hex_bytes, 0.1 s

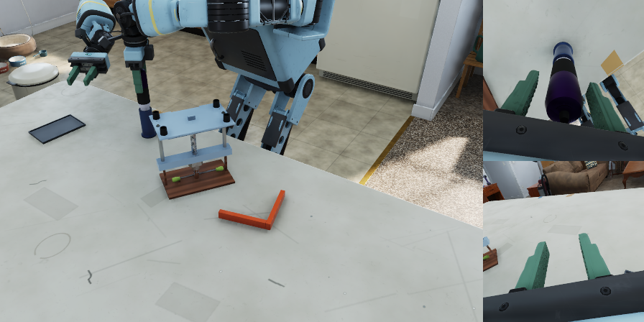R -489 585 1229, -10 16 -98, -99 0 10, 40. L -300 585 1208, -2 100 1, 0 -1 100, 62. Base. Camera 762, -1 58 81, 100 1 0

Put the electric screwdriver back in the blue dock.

800800800800800800A3C813814719800800800674800800800
